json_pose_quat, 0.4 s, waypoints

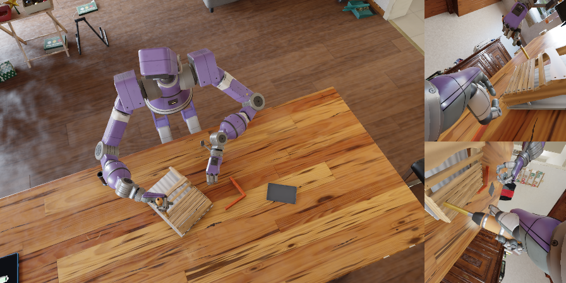R 630 -206 972, 92 15 -37, -18 98 -5, 0, tips 66 96 78, 21 32 75, 5 28 62, -11 28 52. L 499 41 866, 39 -22 -89, -77 45 -45, 2, tips 18 -34 106, 18 -60 108, 7 -43 74, -10 -40 66. Base. Camera 1224 -98 2397, -52 12 -84, 34 94 -7
{"right": {"position": [0.630, -0.206, 0.972], "rotation": [0.561, -0.091, 0.822, 0.030], "gripper": 0.000, "thumb": [0.066, 0.096, 0.078], "index": [0.021, 0.032, 0.075], "middle": [0.005, 0.028, 0.062], "ring": [-0.011, 0.028, 0.052]}, "left": {"position": [0.499, 0.041, 0.866], "rotation": [0.117, -0.485, 0.843, -0.200], "gripper": 0.002, "thumb": [0.018, -0.034, 0.106], "index": [0.018, -0.060, 0.108], "middle": [0.007, -0.043, 0.074], "ring": [-0.010, -0.040, 0.066]}, "base": [0.000, 0.000, 0.000]}

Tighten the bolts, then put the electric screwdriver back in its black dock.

{"right": {"position": [0.564, -0.077, 0.989], "rotation": [0.561, -0.091, 0.822, 0.029], "thumb": [0.064, 0.095, 0.080], "index": [0.021, 0.031, 0.069], "middle": [0.006, 0.030, 0.059], "ring": [-0.011, 0.030, 0.050]}, "left": {"index": [0.018, -0.059, 0.108], "middle": [0.006, -0.043, 0.074], "ring": [-0.010, -0.040, 0.065]}}
